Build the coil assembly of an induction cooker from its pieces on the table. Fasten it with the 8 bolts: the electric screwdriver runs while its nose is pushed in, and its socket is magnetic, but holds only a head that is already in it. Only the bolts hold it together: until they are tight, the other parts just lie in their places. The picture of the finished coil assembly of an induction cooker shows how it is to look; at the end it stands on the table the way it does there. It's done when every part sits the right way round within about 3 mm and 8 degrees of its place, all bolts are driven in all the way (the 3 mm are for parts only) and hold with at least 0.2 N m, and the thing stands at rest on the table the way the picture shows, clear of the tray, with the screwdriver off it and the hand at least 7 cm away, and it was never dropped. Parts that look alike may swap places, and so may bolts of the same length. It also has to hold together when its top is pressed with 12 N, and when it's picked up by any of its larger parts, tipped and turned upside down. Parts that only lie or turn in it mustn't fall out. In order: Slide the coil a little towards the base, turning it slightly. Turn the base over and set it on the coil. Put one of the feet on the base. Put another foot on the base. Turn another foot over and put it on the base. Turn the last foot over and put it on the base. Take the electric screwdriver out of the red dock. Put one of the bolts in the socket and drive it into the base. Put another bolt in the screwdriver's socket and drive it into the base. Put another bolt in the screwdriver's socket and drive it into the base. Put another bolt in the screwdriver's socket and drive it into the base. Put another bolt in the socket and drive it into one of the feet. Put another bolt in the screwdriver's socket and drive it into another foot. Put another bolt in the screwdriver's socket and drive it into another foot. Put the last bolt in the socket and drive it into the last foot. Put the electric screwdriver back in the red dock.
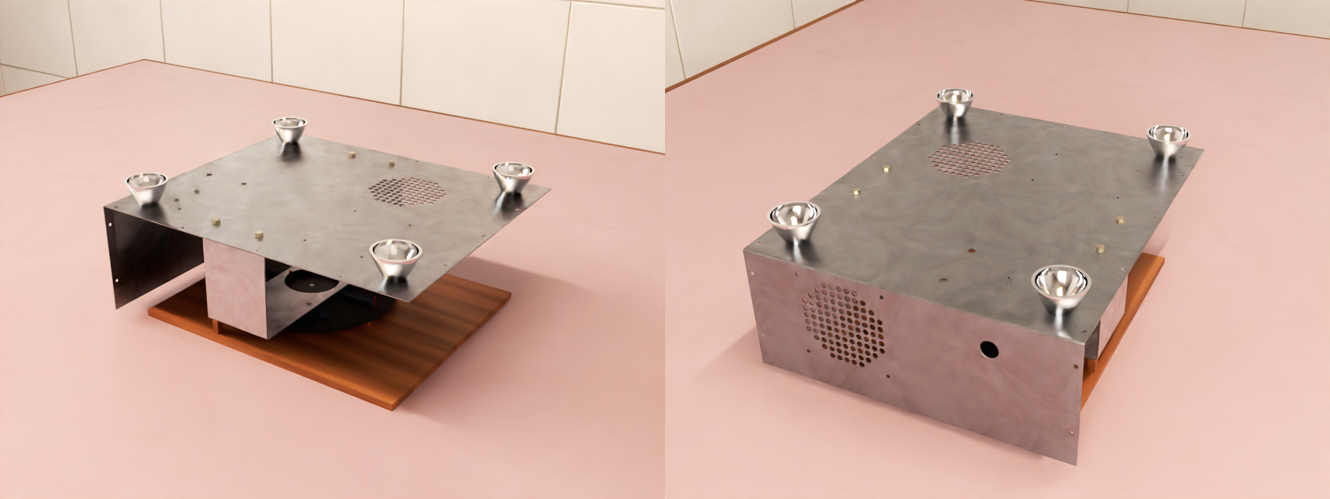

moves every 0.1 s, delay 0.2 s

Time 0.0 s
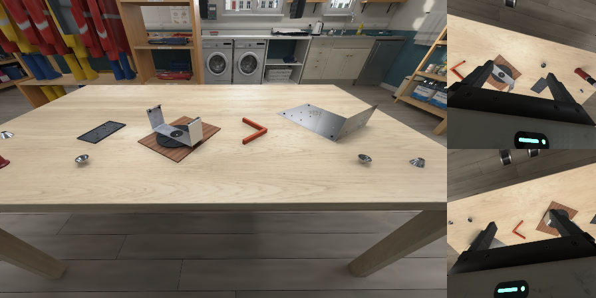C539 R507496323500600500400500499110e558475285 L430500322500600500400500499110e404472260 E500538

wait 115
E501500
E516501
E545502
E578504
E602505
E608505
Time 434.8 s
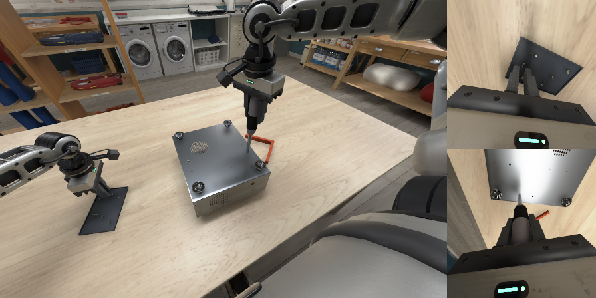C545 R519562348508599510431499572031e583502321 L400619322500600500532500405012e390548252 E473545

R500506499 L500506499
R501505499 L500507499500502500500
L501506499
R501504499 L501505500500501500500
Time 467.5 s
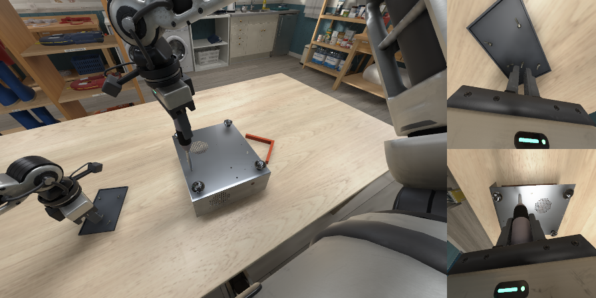C545 R475559329510599507443500582031e537483320 L403618301499600499582500443012e381549235 E473545

R500501500
R500501500
hold
hold
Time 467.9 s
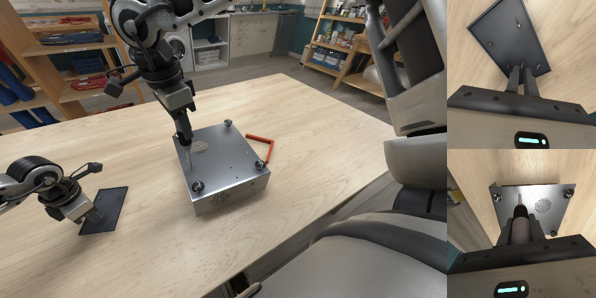C545 R475560330510599508443500582031e537483320 L403618301499600499582500443012e381549235 E473545

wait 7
R500500499
hold
R498500499
R498500498
R499500498
R500500498
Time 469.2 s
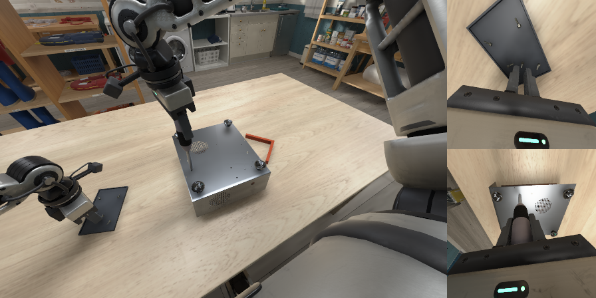C545 R474560330511599508443500582031e537483320 L403618301499600499582500443012e380549235 E473545

R501499499
hold
R501499501
hold
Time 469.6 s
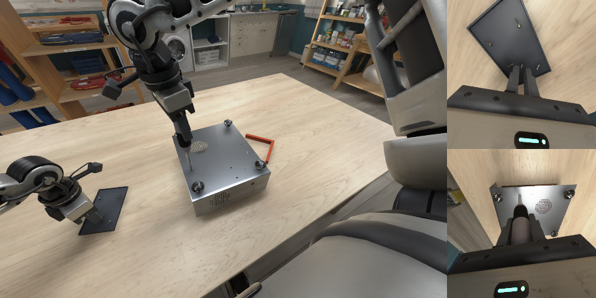C545 R474560329511599508443500582031e537483320 L403618301499600499582500443012e381549235 E473545

R500500502
R499500501
R498499500
hold
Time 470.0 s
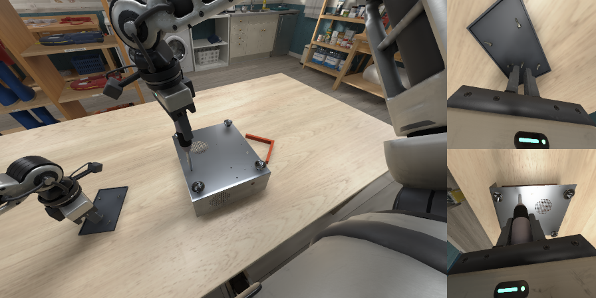C545 R475560329510599507443500582031e537483320 L403618301499600499582500443012e381549235 E473545

R499499499
R500499498
R502499499
hold
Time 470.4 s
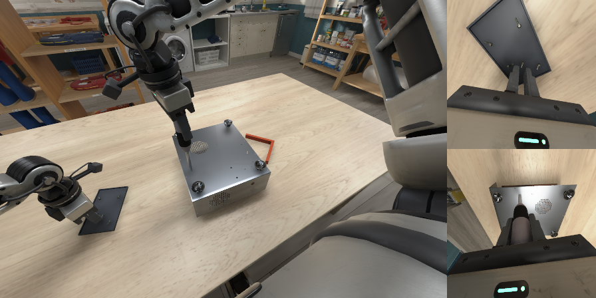C545 R474560329511599507443500582031e537483320 L403618301499600499582500443012e381549235 E473545

R502500501
R500500501
R499500500
R499500499
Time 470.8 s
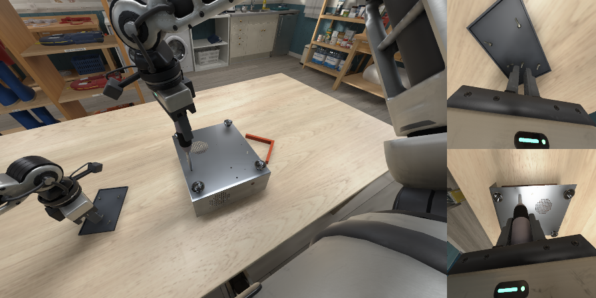C545 R475560329510599508443500582031e537483320 L403618301499600499582500443012e381549235 E473545

hold
hold
hold
hold
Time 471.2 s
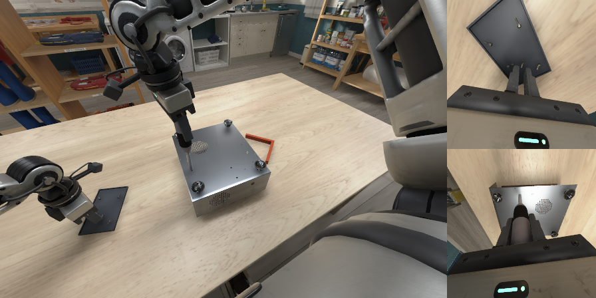C545 R474561329511599508443500582031e537483320 L403618301499600499582500443012e381549235 E473545

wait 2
R500500500
R500501500
R500502500
hold
R500500500
R500500500
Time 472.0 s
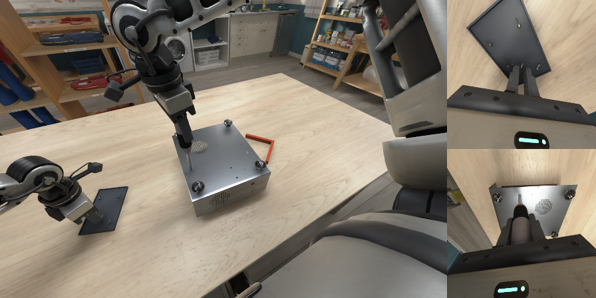C545 R474562329510599507443500582031e537484320 L403618301499600499582500443012e381549235 E473545

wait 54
R500501500 L500501500
R500503500 L500502500
R500504500 L500504499500499500500
R500505500 L499506499
R500505500 L499507499500499500500
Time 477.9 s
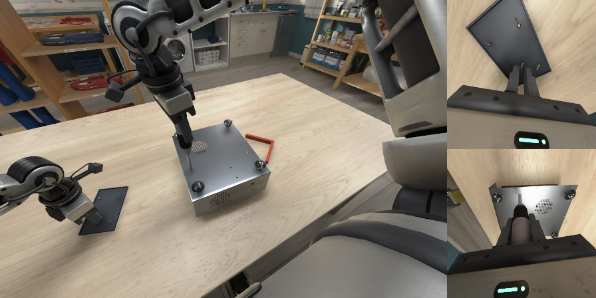C545 R474562329510599507443500582031e537484321 L403619301499600500582500443012e381549235 E473545

L500507499
R500504500 L500505500500499500500
L500503500
R500505500 L500503500
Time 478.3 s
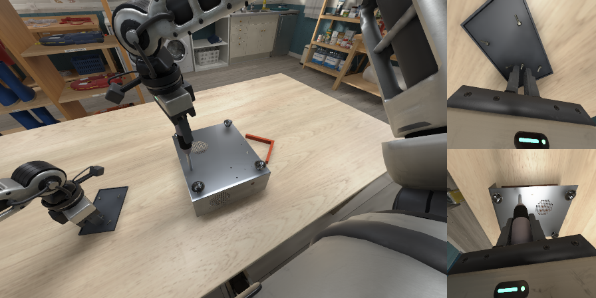C545 R474562329511599508443500582031e537484321 L403622301499600499583500444012e381550235 E473545

L500503500500500500488
hold
hold
hold
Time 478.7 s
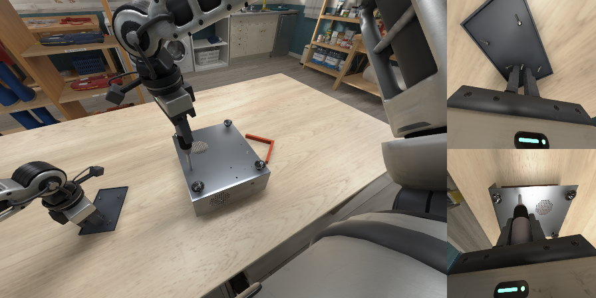C545 R474563329510599508443500582031e536484321 L403622301499600500583500444012e381550235 E473545

hold
hold
R500504501500500500500
hold
